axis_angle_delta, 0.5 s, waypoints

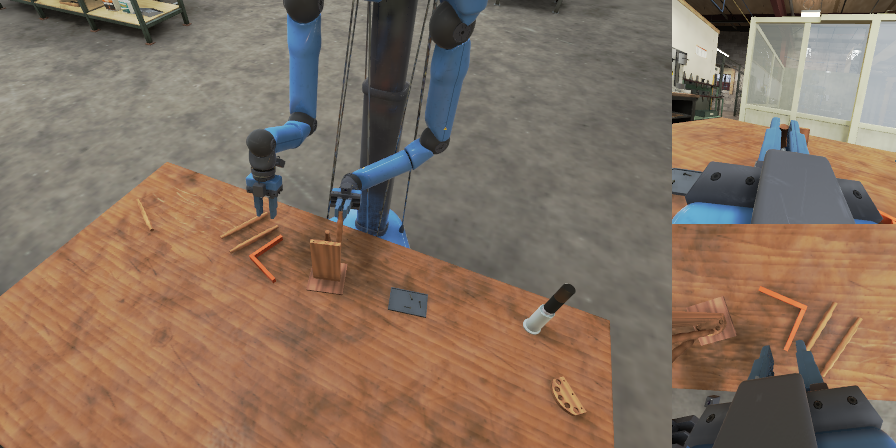R 518 -147 940, 26 6 -96, 20 -98 -1, 34. L 443 71 967, 91 24 35, 26 -97 -3, 13. Base. Camera 1077 361 1724, -59 -28 -76, -43 90 -1

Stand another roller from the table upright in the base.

right position: -0.3 0.9 -2.6; rotation: -0.14 0.91 -0.38 4.9
left position: 0.0 0.0 0.0; rotation: 0.86 -0.04 0.52 0.1; gripper: 0.0
base: 0.0 0.0 0.0
